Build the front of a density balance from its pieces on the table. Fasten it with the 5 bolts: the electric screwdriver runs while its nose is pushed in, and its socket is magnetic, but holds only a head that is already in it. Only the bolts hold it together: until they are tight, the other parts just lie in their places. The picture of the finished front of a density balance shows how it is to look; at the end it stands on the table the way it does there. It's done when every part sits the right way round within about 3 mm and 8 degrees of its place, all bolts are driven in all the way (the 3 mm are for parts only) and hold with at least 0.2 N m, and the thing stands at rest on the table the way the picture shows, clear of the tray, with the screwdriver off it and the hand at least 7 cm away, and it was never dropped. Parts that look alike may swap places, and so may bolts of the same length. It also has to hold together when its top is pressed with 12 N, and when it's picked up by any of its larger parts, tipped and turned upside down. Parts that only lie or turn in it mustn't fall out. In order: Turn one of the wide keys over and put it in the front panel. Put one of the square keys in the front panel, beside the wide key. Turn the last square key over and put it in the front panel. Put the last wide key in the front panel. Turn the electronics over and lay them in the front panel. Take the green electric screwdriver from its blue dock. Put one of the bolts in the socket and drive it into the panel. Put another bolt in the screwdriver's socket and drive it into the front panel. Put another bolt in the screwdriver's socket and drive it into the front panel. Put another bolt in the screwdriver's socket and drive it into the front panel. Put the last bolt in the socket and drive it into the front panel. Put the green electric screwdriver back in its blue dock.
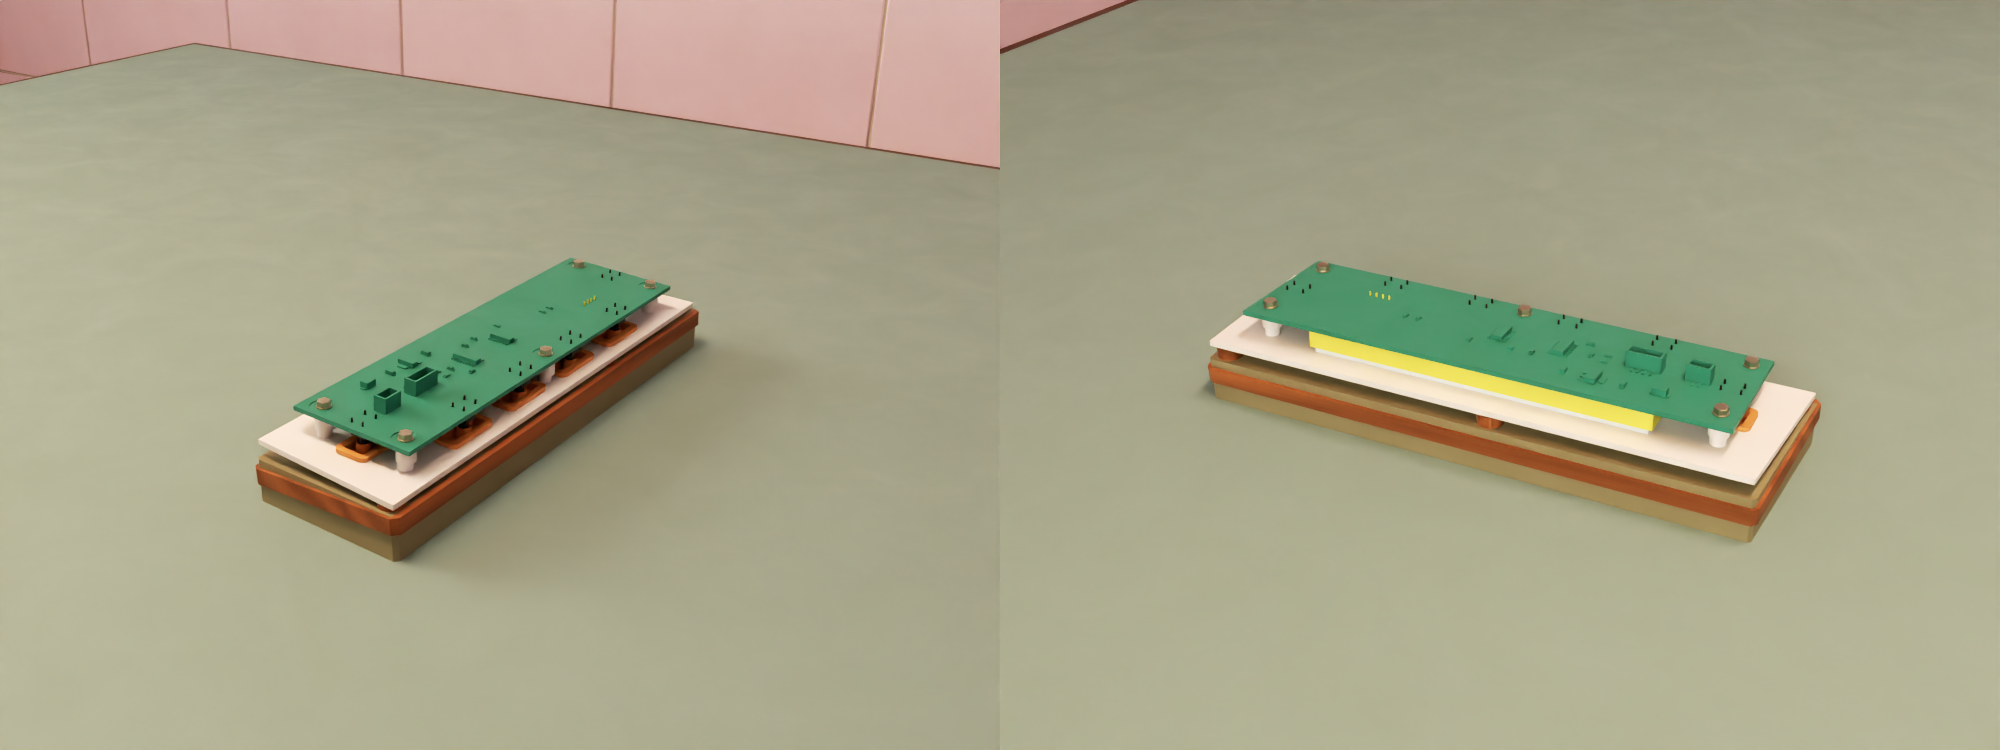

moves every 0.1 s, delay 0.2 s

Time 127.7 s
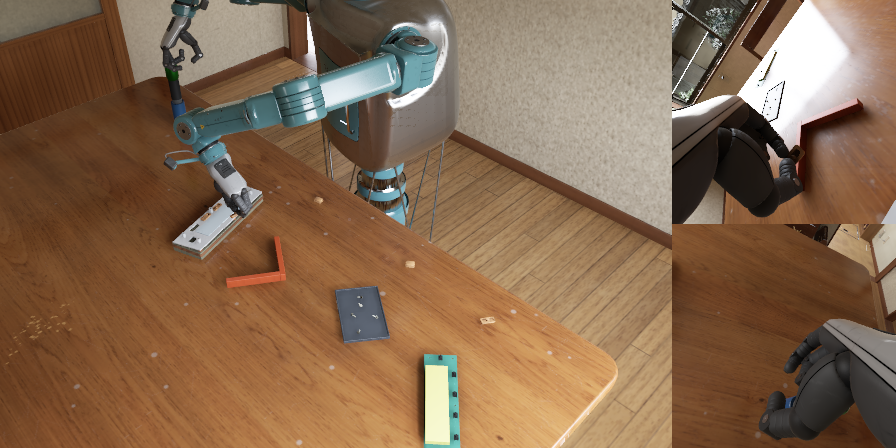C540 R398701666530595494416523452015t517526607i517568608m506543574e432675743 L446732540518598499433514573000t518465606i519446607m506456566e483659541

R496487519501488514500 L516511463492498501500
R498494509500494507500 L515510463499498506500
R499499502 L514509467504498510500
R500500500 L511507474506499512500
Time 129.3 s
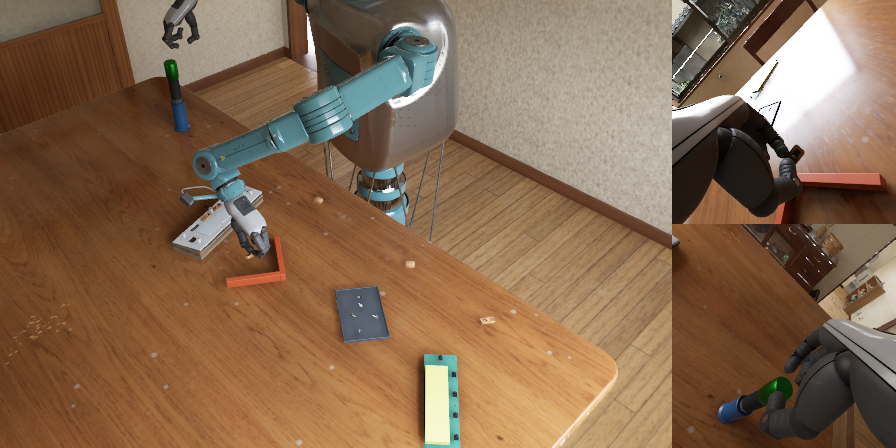C540 R394693679501600500427501431015t517526607i517568608m506543574e448651757 L456739515510599490428514568000t518464606i519446607m506456566e495659528

B501477508
B501468511
B501459514
B501452517
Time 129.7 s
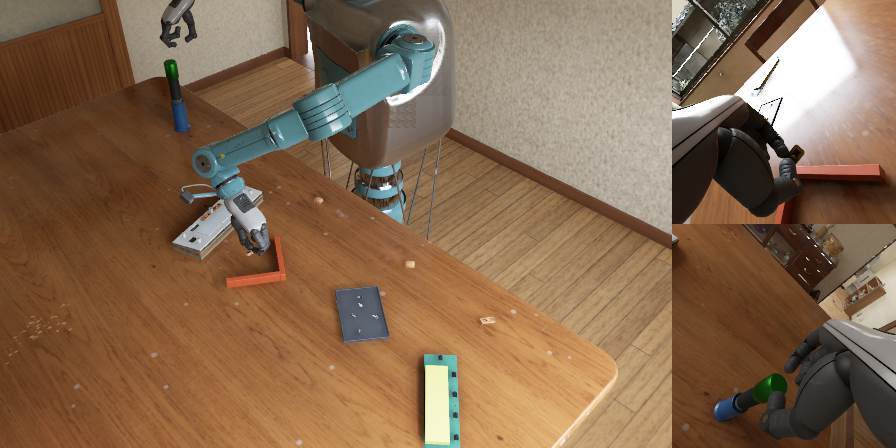C540 R391693681501600500428501430015t517526607i517568608m506543574e444651760 L456739518510599490427514567000t518464606i519446607m506456566e494659532

B501446519
B502441520
L500500500 B502437522
B502434523
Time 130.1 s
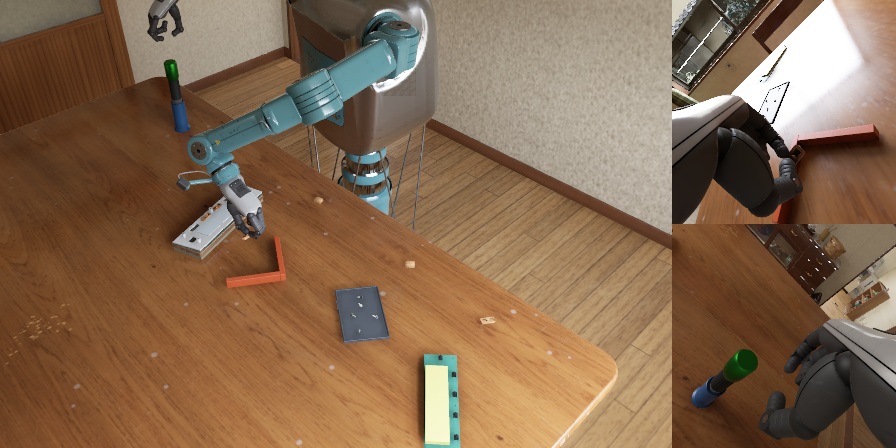C540 R379693692501600500432501427015t517526607i517568608m506543574e428651774 L452739532511599491424514563000t518464606i519446607m506456566e489659548

B502433523
B502433523
B503435523
B503437522
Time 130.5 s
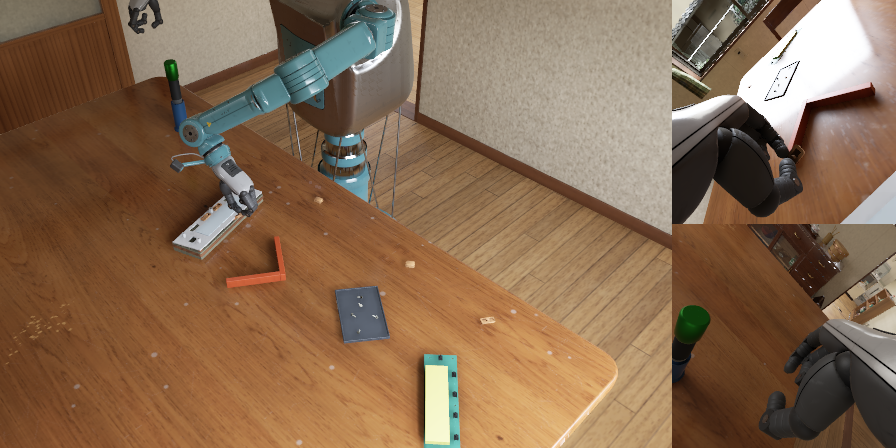C540 R361693706501600500437501422015t517526607i517568608m506543574e405651791 L445739552511599492420514558000t518464606i519446607m506456566e481659570

B502441521
Li500502500 B501447519
B501454516
B501461514
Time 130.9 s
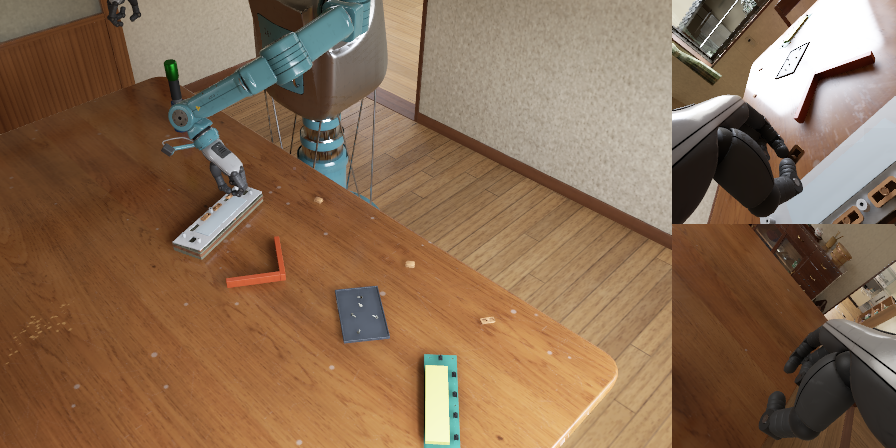C540 R342693718501600500443501418015t517526607i517568608m506543574e380651806 L437739570512599492416514552000t518464606i519446607m506456566e472659591

Lt500497499i500503499 B501469511
B500477508
R501499499500500501500 B500487504
Lt500498499
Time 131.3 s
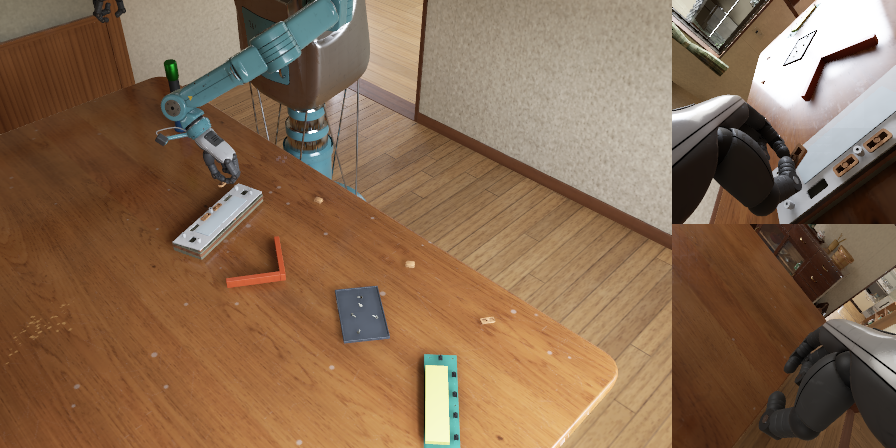C540 R330693725501600500446501416015t517526607i517568608m506543574e365651814 L432739582512599493414514549000t518463605i519448607m506456566e466659604

hold
hold
Lt500498500i500502499
hold
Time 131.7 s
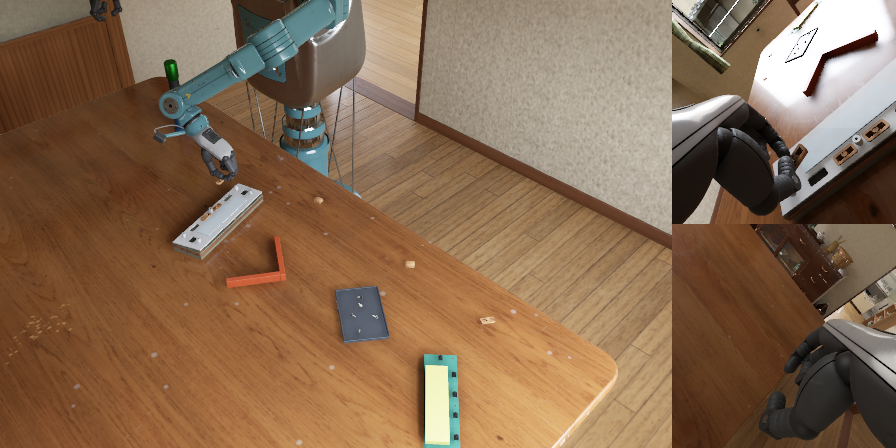C540 R328693726500600500447500415015t517526607i517568608m506543574e362651816 L431739583512599493413514548000t518462605i519449607m506456566e464659606

hold
Li500502499
hold
hold
Lt500498499
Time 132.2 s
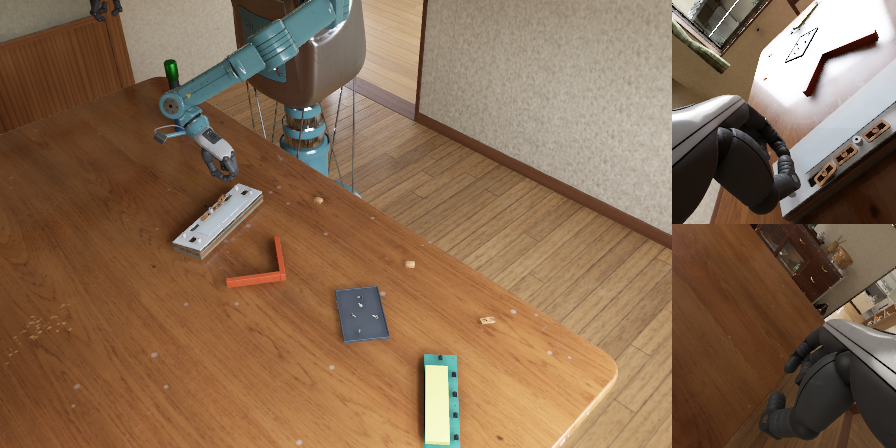C540 R328693726500600500447500415015t517526607i517568608m506543574e362651816 L431739583512599493413514548000t518461606i519449607m506456566e464659606

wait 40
L500501501
L499506502
L499511504
L499514503
L499515502
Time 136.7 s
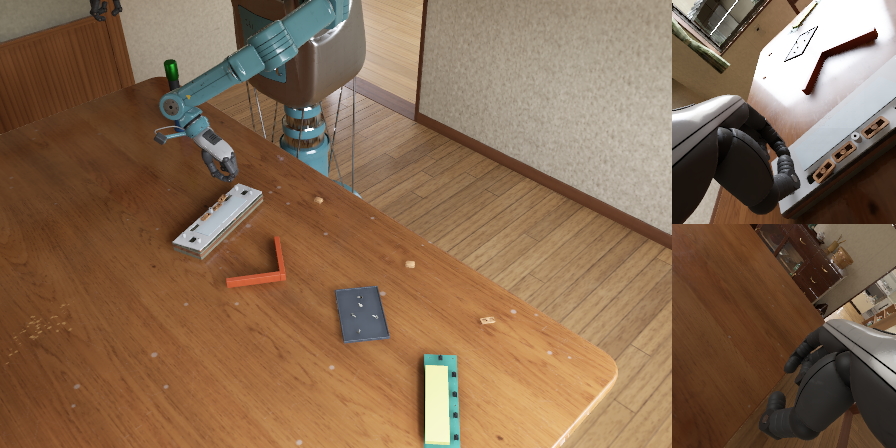C540 R328693727500600500447500415015t517526607i517568608m506543574e362651816 L430741584512599493413514548000t517461605i519449607m506456566e464660606

L500514501
L500511500
hold
hold
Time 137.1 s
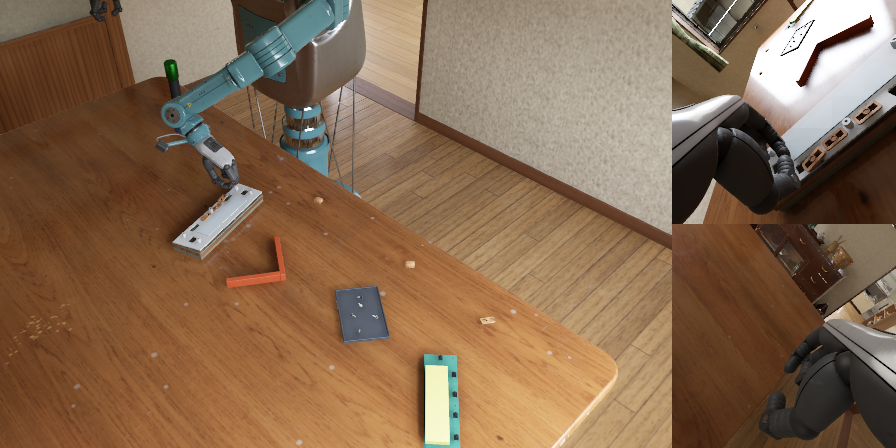C540 R328693727500600500447500415015t517526607i517568608m506543574e362651816 L430747585512599493413514548000t517461605i519449607m506456566e462664607

L500500500
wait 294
L499500499500498501500t501500500i500499500m500500502
L498500498500496501500t500502501i499496501m500501505
L498501496500495501500t500506501i499491501m500501507
L497501495500494502500t500503501i499495501m500500506
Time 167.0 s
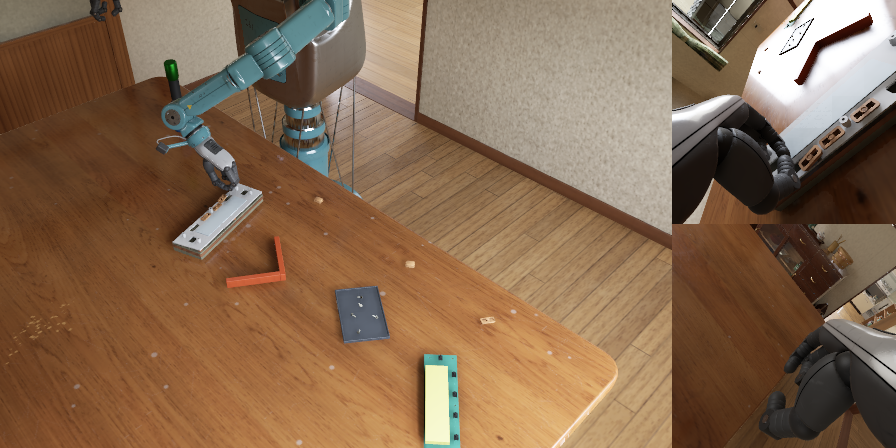C540 R328693727500600500447500415015t517526607i517568608m506543574e362651816 L430747585512599493413514547000t518461605i519449607m506456566e462665607

L497501495500494502500t500507501i499493500m500501503
L497501496500494502500t500503500i500497500m500500502
L497501497500494502500t500506501i499494500
L498502497500495501500t500503500
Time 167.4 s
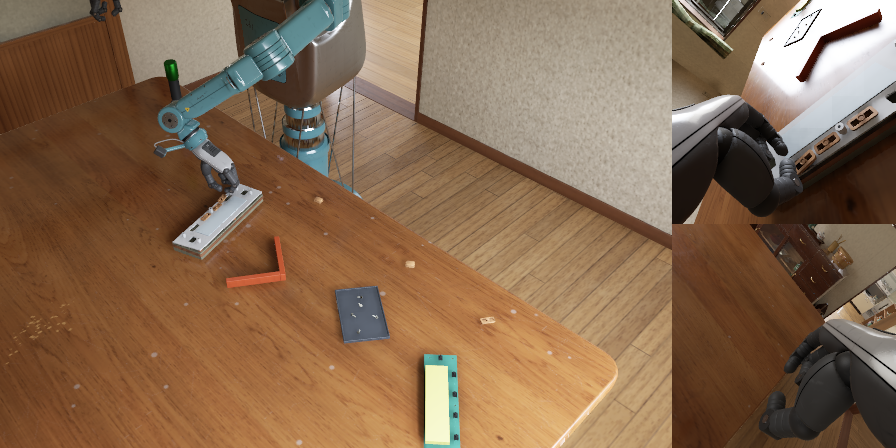C540 R328693727500600500447500415015t517526607i517568608m506543574e362651816 L429748583510599494409512540001t518465606i518442608m507456573e461667608

L499503497500496501500
L499503498
L499503500i500500499
hold
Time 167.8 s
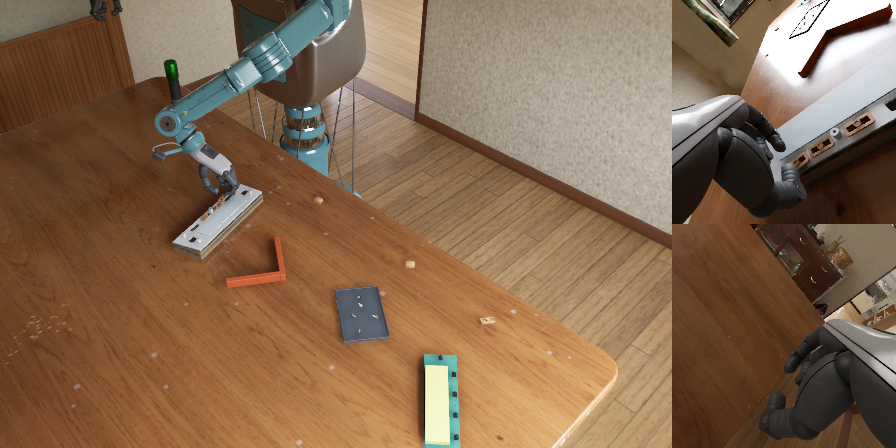C540 R328693727500600500447500415015t517526607i517568608m506543574e362651816 L428748582509599495406510533009t518470607i517436608m507457574e460668609

L500501500
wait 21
L500501500
L500502500
L500503500
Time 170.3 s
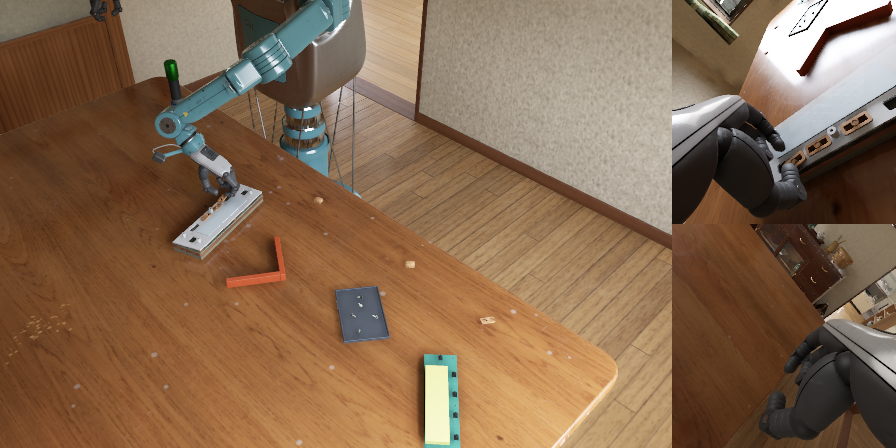C540 R328693727500600500447500415015t517526607i517568608m506543574e362651816 L428750581508600495406509532009t518470607i518436607m507457574e460669609

L500504499
L500505499
L500505500
L500504500
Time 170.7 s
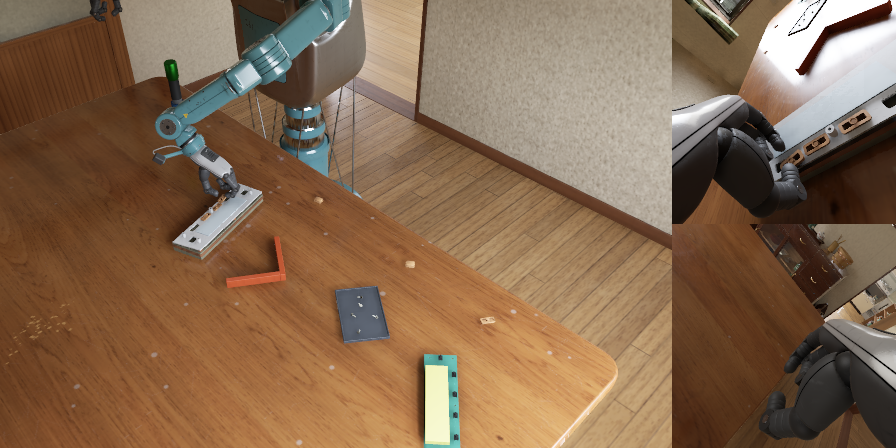C540 R328693727500600500447500415015t517526607i517568608m506543574e362651816 L428751581508600495406509532009t518470607i518436607m507457574e459670609

L500503499
L500502499
L500502500
hold
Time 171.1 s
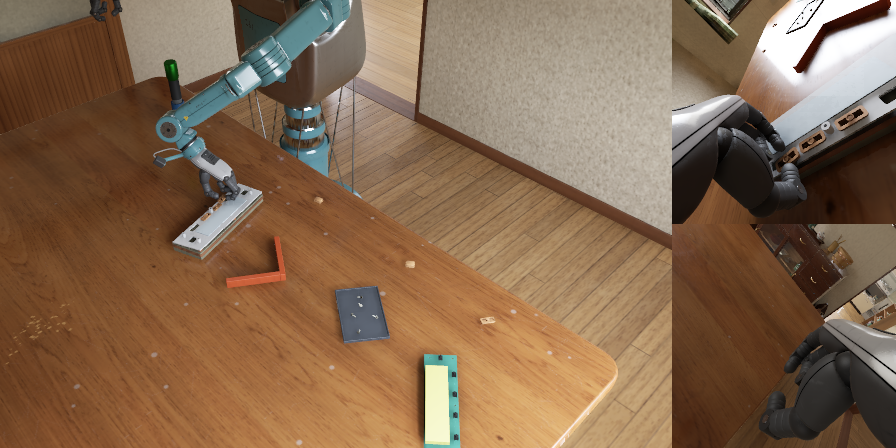C540 R328693727500600500447500415015t517526607i517568608m506543574e362651816 L428752581508600495406509532009t518470607i518436607m507457574e459671610

hold
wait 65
Lt500495500i500504501
hold
Li501505500
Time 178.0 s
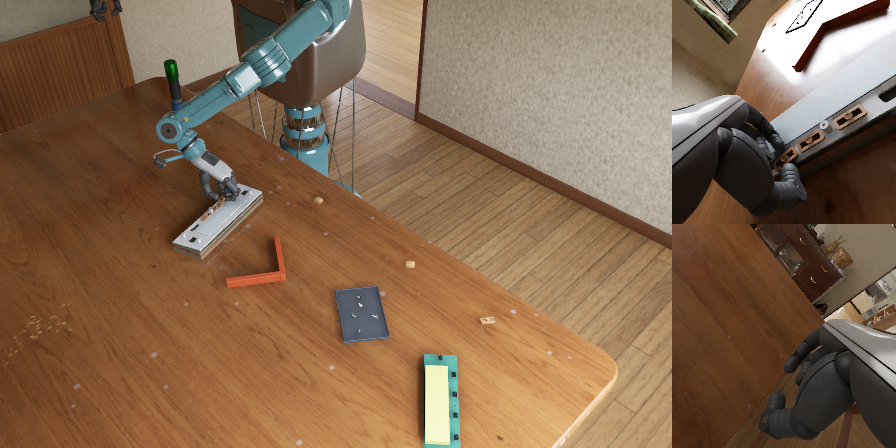C540 R328693727500600500447500415015t517526607i517568608m506543574e362651816 L428753581508600495406509532009t518470607i518436607m507457574e459671610

L500500500500499500500i501505500
Li501506500
L500500500500500500500t500503499i500501499
Lt500500498i500501498m500500499
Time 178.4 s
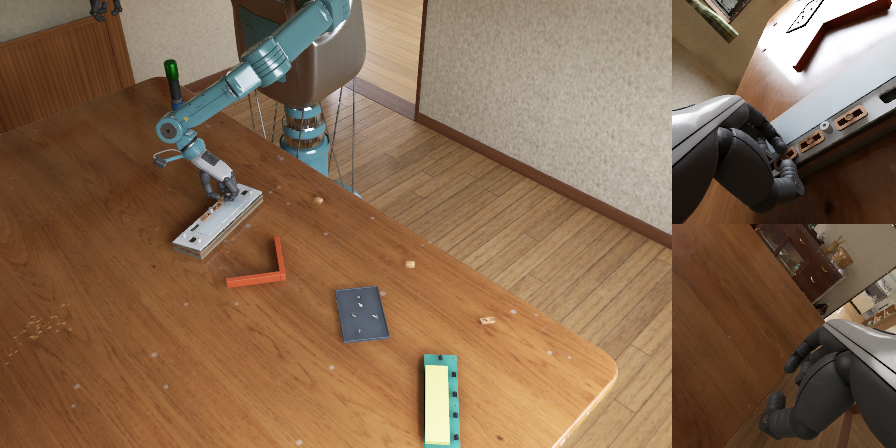C540 R328693727500600500447500415015t517526607i517568608m506543574e362651816 L428753581508600495406510531002t518466607i518441608m507457574e459671610

Lt500498498i500501498m500500497
Li500503499
Lm500500497
Lt501498500i501504499m500500497
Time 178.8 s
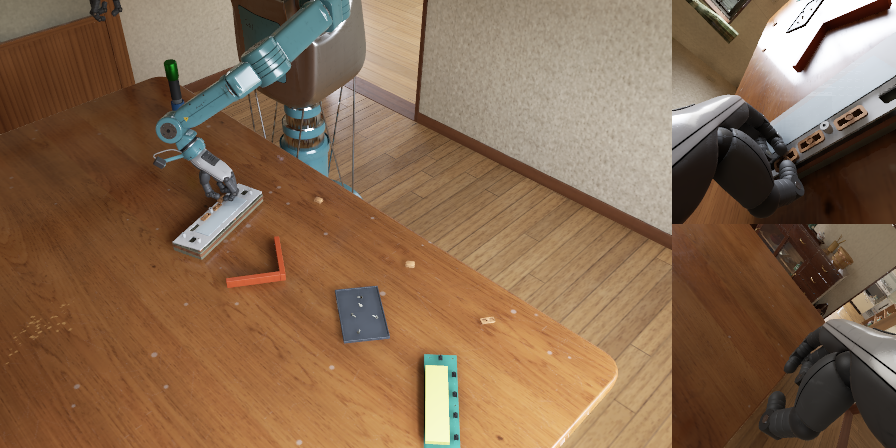C540 R328693727500600500447500415015t517526607i517568608m506543574e362651816 L428753581508600495406509532002t517466605i518442607m507456572e459671610

Lm500500497
Lm500500497
Lm500500497
hold
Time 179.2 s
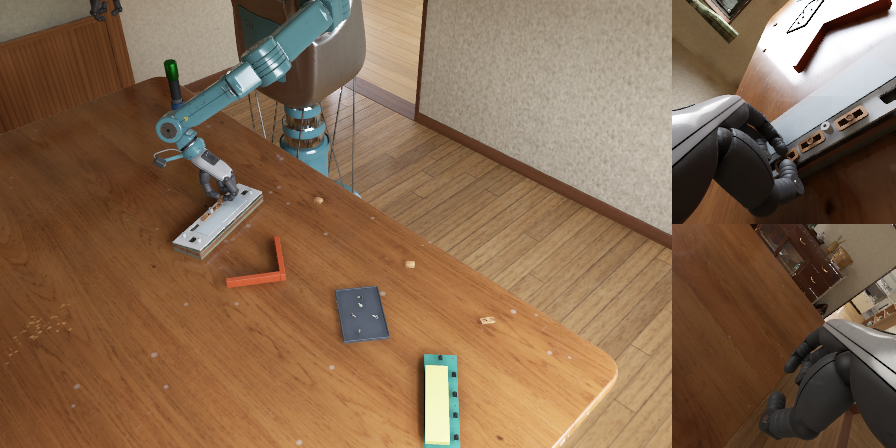C540 R328693727500600500447500415015t517526607i517568608m506543574e362651816 L428753581508600495406510532002t518466606i519442608m507456569e459671610

Lm500499498
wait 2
L500500500t500498499
L500499500
L500498500m500500499
L499497500
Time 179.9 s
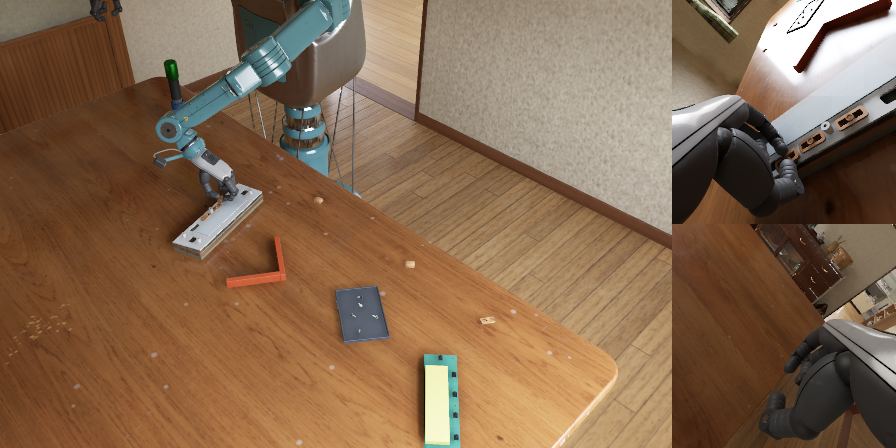C540 R328693727500600500447500415015t517526607i517568608m506543574e362651816 L428753581508600495406509532002t518466606i519443608m507455566e459671610

L499497500
L500498500
hold
hold
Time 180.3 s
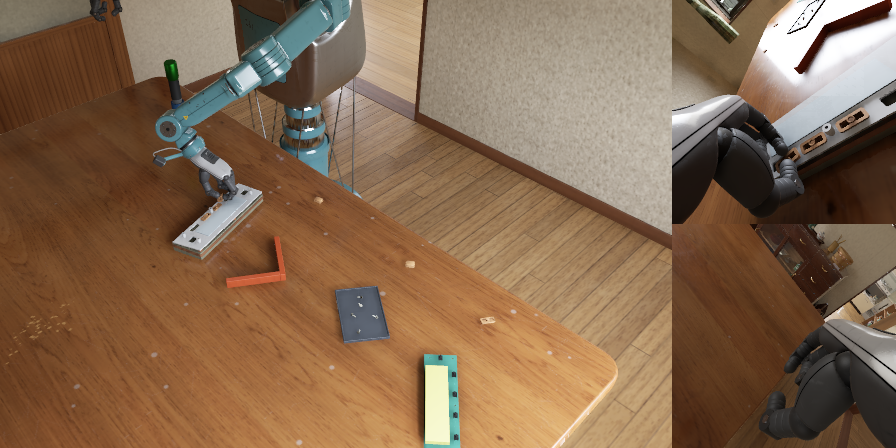C540 R328693727500600500447500415015t517526607i517568608m506543574e362651816 L428752581508600495406510532002t518466606i519443608m507455565e459671609

L500499500m500500501
hold
hold
hold
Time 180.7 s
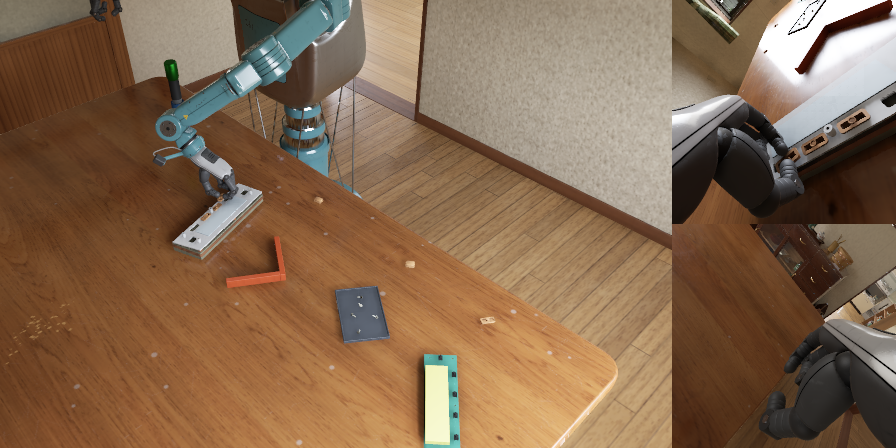C540 R328693727500600500447500415015t517526607i517568608m506543574e362651816 L428751581508600495406510532002t518466606i519443608m507455565e459670609

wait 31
Lt499499500
Li500504498
hold
Lt500498499
Li501503498
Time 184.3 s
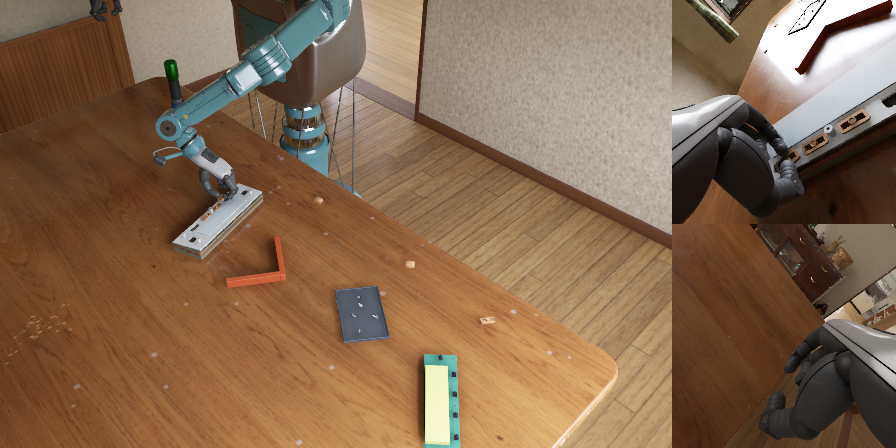C540 R328693727500600500447500415015t517526607i517568608m506543574e362651816 L428751581508600495406510532002t518466607i519443608m507455566e459670609

hold
hold
hold
hold
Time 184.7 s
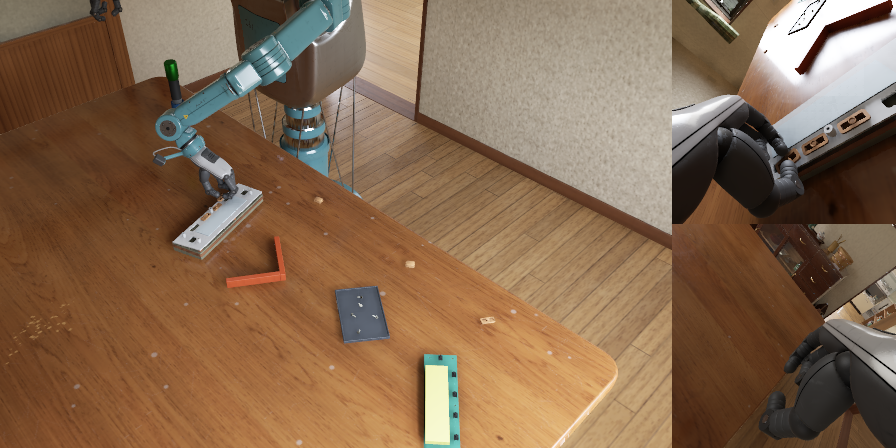C540 R328693727500600500447500415015t517526607i517568608m506543574e362651816 L428751581508600495406510532002t518467607i519443607m507455566e459670609

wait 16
Li500502499
hold
hold
hold
hold
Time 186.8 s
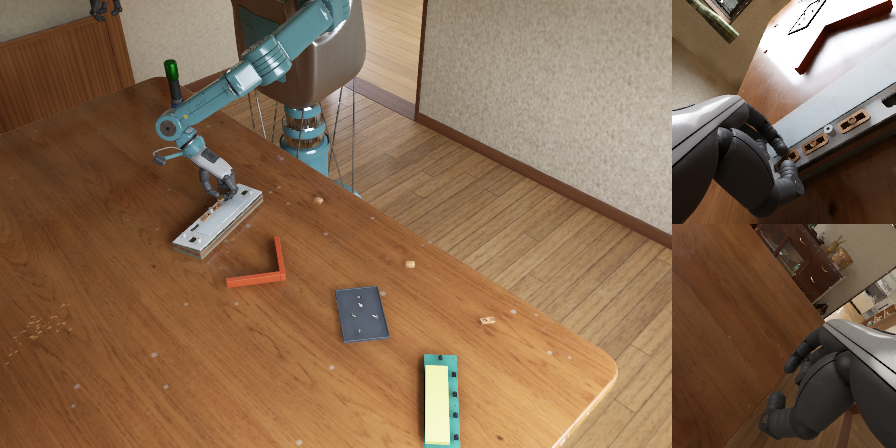C540 R328693727500600500447500415015t517526607i517568608m506543574e362651816 L428751581508600495406510532002t518467607i519443608m507455566e459670609

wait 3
L500500500500501500500
L501500501500503499500
L503500502501505498500e501495499
L504501502501507498500t499497498
L505501503501508498500
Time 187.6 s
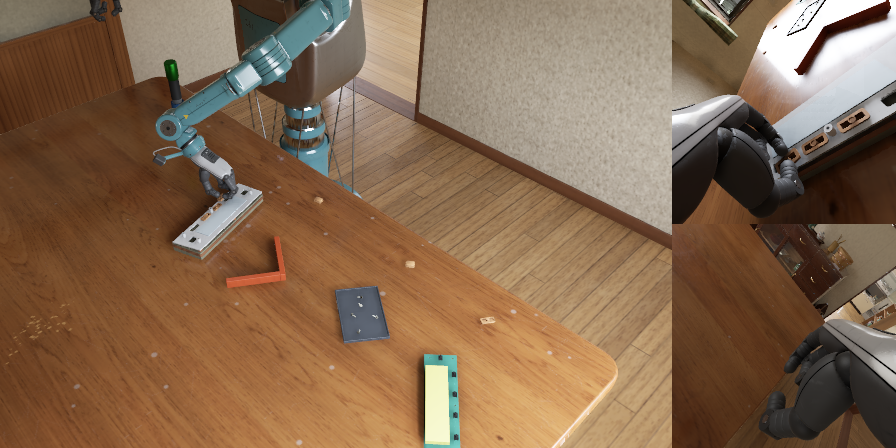C540 R328693727500600500447500415015t517526607i517568608m506543574e362651816 L428751581509599495406510533002t518466607i519443608m507455566e460670609

L505500503501508497500
L505499502501507498500
L504500502501506498500t500498499
L503500501501505499500
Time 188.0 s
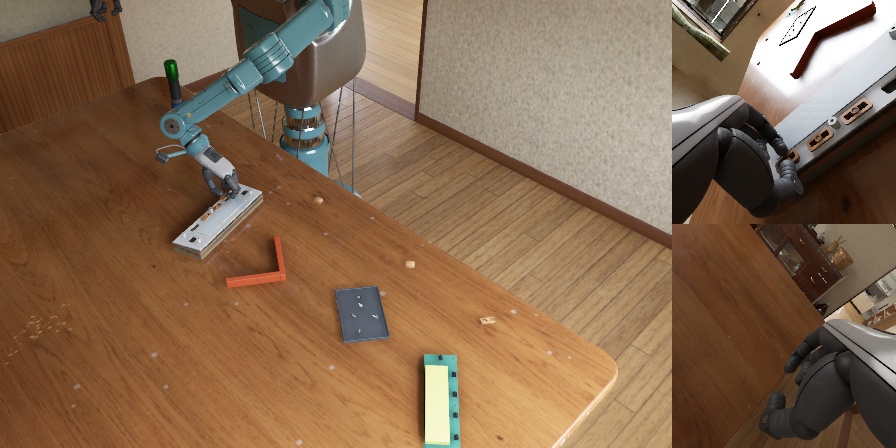C540 R328693727500600500447500415015t517526607i517568608m506543574e362651816 L430751582512599495411513544002t517466606i519443608m507455566e461668608

L501500501500502499500
L500500500
hold
hold
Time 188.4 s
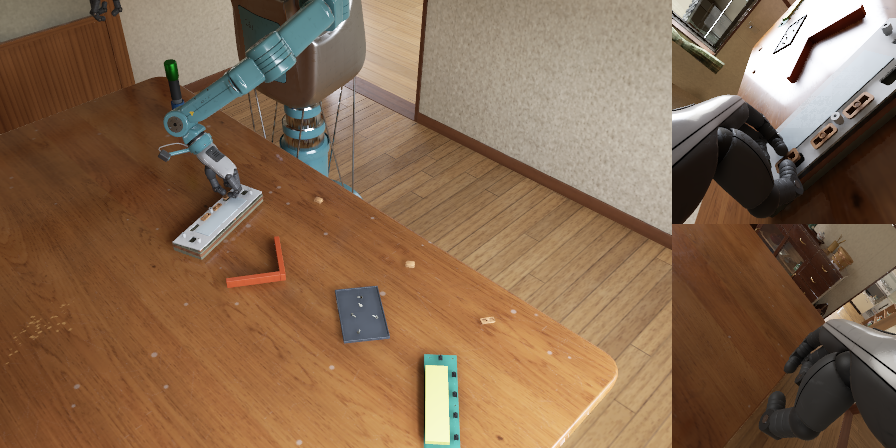C540 R328693727500600500447500415015t517526607i517568608m506543574e362651816 L431751583513599496414513550002t517466606i519443608m507455566e462667607

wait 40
Li500504498
hold
hold
Li501503498
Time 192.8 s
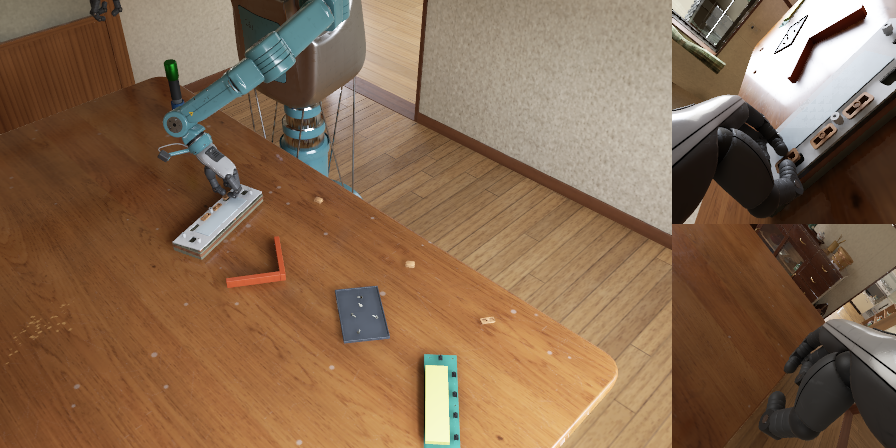C540 R328693727500600500447500415015t517526607i517568608m506543574e362651816 L431751583513599495414514550002t517466606i518443608m507455566e462668608

hold
hold
L500501500
L500502500
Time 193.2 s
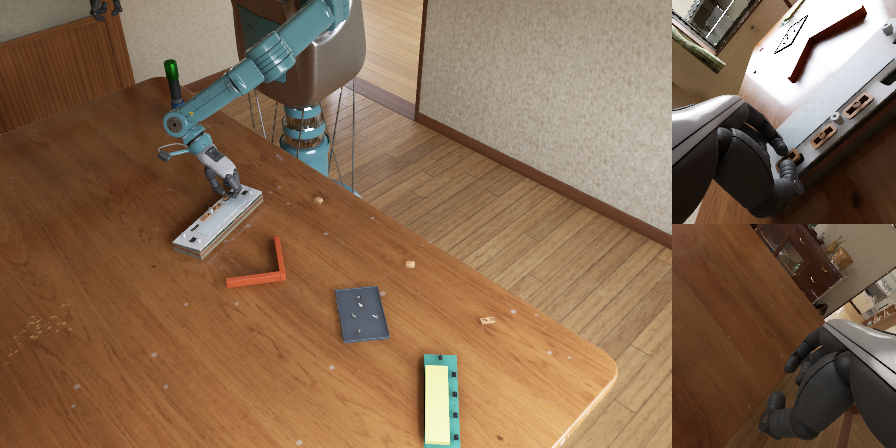C540 R328693727500600500447500415015t517526607i517568608m506543574e362651816 L431751583513599495414514550002t517466606i519443608m507455566e462668608

L500502500
L500502500
L500502500
L500502500
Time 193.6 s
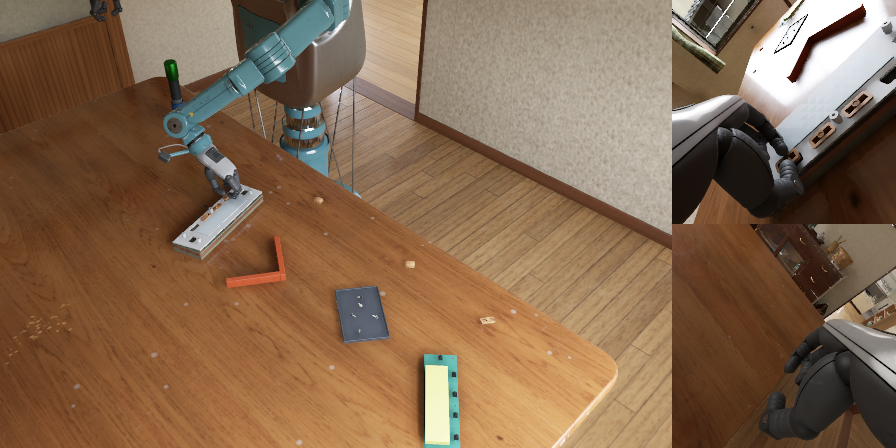C540 R328693727500600500447500415015t517526607i517568608m506543574e362651816 L431752583513599495414514549002t517466606i519443608m507455566e462668608

L500502500
L500502500
L501503499t500498499
L502503499
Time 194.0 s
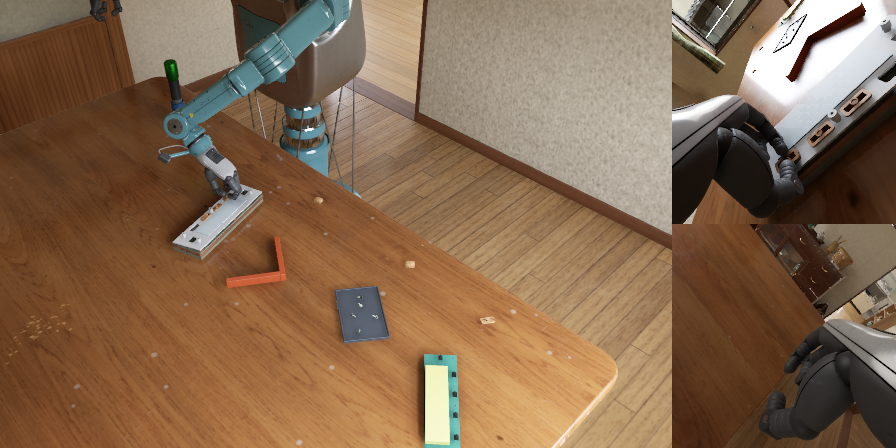C540 R328693727500600500447500415015t517526607i517568608m506543574e362651816 L431753583513599495414514550002t517466606i519443607m507455566e462668608

L502502500
L501502501
L500502502
L499501502
L498502501i500502500
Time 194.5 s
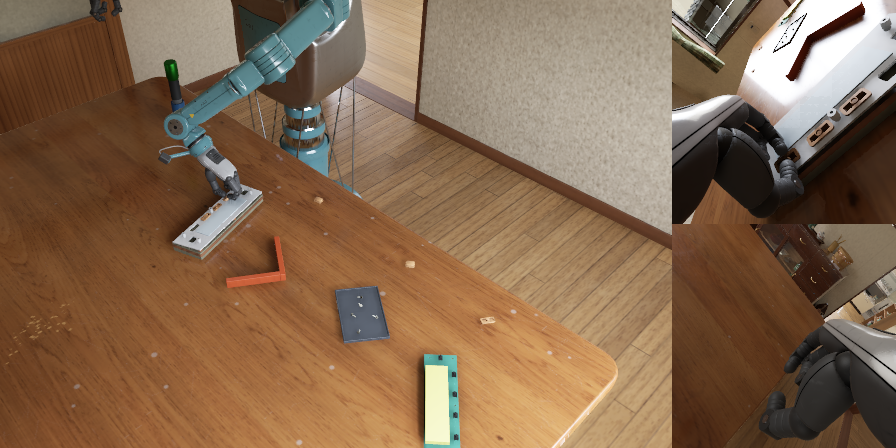C540 R328693727500600500447500415015t517526607i517568608m506543574e362651816 L431753583513599495414514550002t518466606i519444606m507455566e462669608

hold
L499502500
L499502499
L500502498
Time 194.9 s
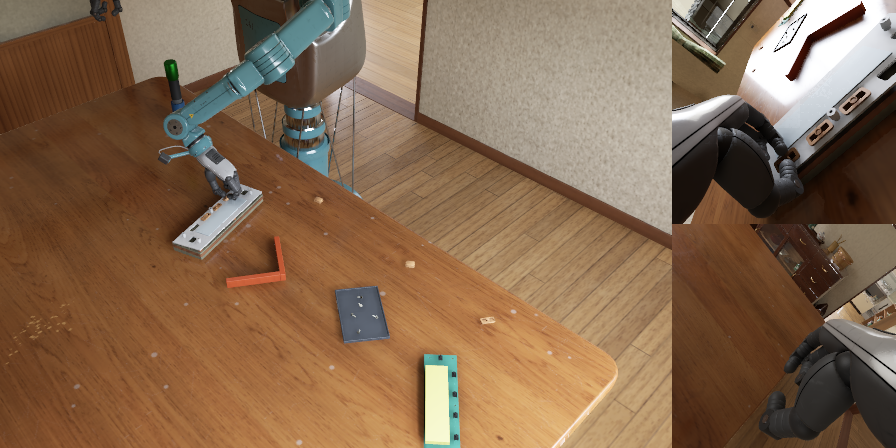C540 R328693727500600500447500415015t517526607i517568608m506543574e362651816 L431753583513599495414514549001t518466606i519443607m507455566e461669608

L501502498
L502501499t501498499
L502502499
L501502500
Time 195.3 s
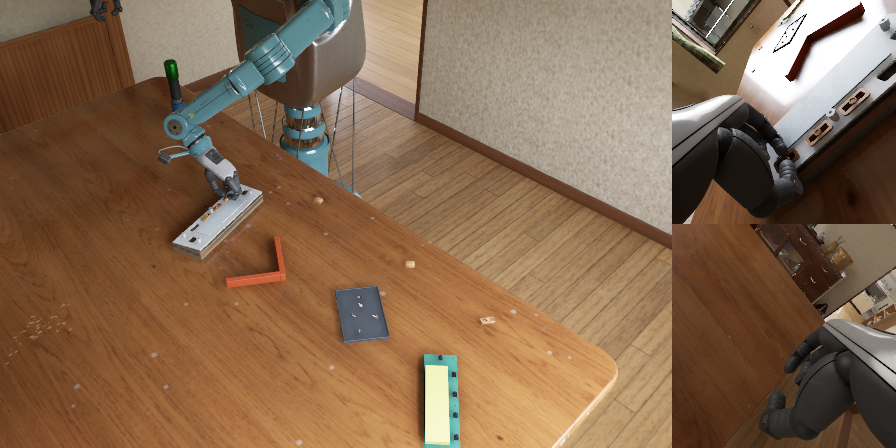C540 R328693727500600500447500415015t517526607i517568608m506543574e362651816 L431753583513599495414514550001t517466606i519443607m507455566e461669608

L500502500
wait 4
Le532562500
hold
hold
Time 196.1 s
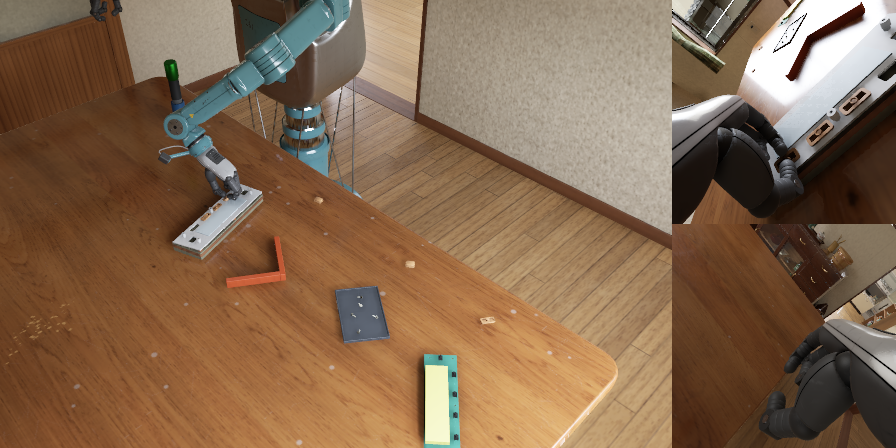C540 R328693727500600500447500415015t517526607i517568608m506543574e362651816 L431753583513599495414514550001t518466606i519444607m507455566e462669608

hold
Li500502499
hold
hold
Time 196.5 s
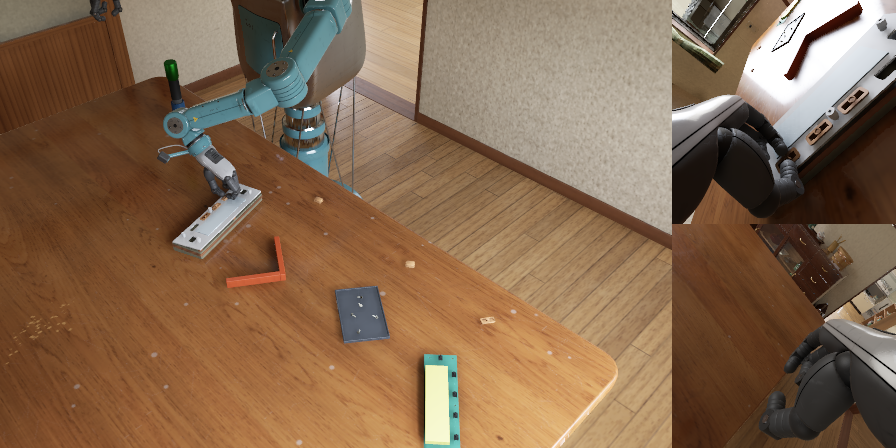C540 R328693727500600500447500415015t517526607i517568608m506543574e362651816 L430753584513599495414513550002t518466607i519443607m507455566e469684608

hold
hold
hold
Lt500497498
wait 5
Li500501500
hold
hold
hold
